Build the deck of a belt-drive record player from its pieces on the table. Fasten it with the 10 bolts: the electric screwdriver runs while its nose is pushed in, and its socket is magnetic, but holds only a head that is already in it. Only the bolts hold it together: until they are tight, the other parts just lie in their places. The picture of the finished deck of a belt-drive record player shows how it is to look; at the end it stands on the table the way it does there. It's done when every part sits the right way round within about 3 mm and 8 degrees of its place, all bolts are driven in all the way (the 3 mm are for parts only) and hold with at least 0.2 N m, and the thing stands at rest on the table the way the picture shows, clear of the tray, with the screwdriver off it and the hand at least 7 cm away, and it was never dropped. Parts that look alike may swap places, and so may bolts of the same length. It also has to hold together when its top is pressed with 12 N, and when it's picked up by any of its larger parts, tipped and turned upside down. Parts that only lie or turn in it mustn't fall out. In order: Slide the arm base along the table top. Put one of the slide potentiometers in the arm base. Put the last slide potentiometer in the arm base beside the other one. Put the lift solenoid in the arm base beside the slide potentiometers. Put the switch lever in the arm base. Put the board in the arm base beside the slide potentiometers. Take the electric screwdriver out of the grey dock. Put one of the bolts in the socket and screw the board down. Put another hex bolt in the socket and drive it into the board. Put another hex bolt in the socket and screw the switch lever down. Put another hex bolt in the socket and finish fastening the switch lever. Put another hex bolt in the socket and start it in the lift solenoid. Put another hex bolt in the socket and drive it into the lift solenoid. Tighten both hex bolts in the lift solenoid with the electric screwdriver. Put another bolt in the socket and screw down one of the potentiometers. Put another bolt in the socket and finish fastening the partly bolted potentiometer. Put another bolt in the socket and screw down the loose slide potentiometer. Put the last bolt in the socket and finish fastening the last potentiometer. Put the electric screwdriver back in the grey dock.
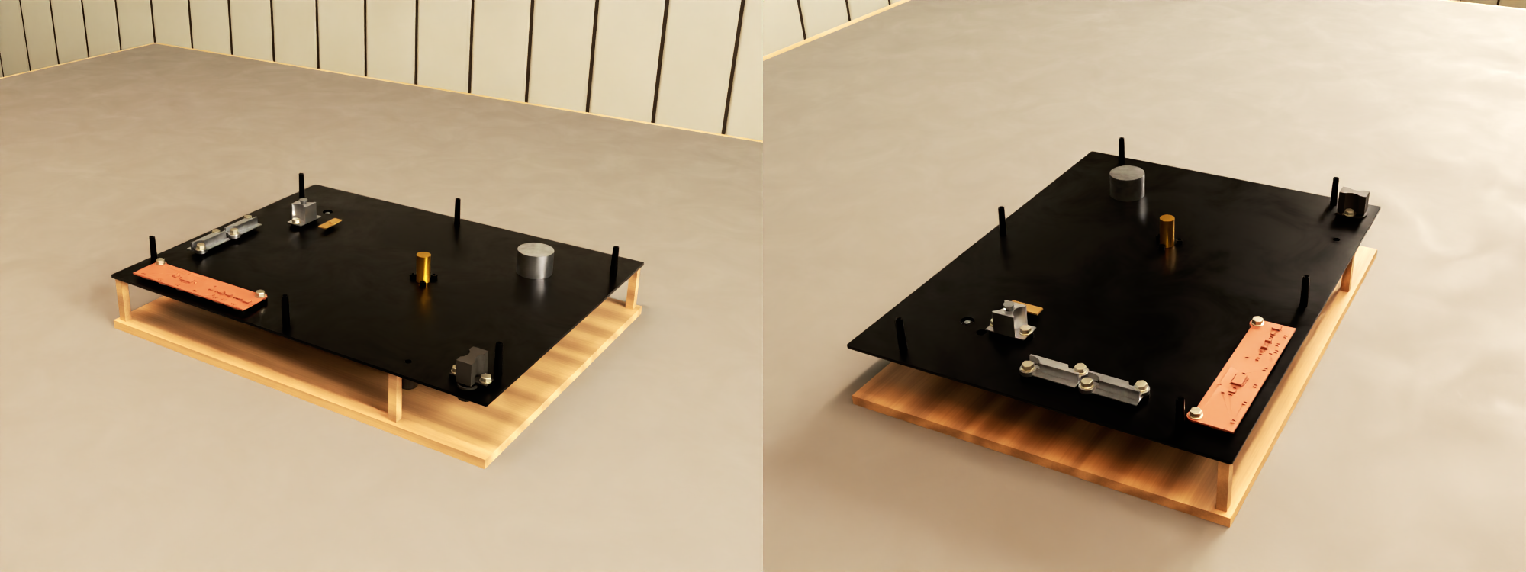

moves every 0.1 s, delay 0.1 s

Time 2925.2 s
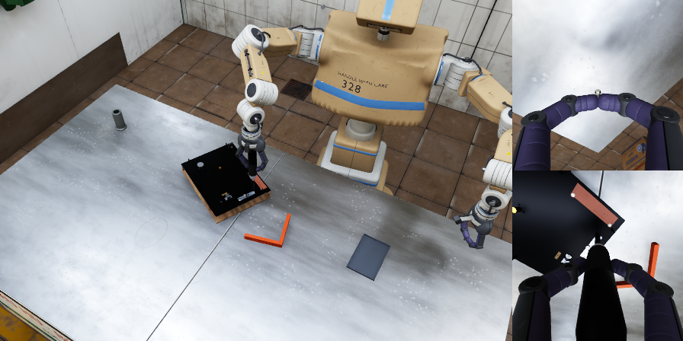C548 R499772499502600497592497461022t500482646i500520646e498687554 L667790437500600501486499599000t500507630i500494630e689710483

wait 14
R500498502
hold
R500499503
R500499503
R500499502
R500500501
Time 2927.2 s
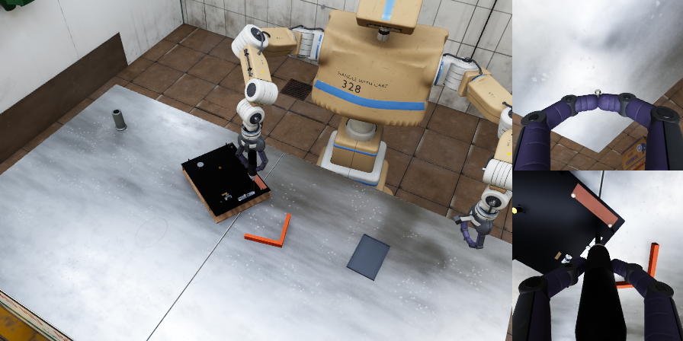C548 R498772500503600497592496461022t500482646i500520646e497687554 L667790437500600501486499599000t500507630i500494630e689710483

hold
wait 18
R500499502
hold
R500499503
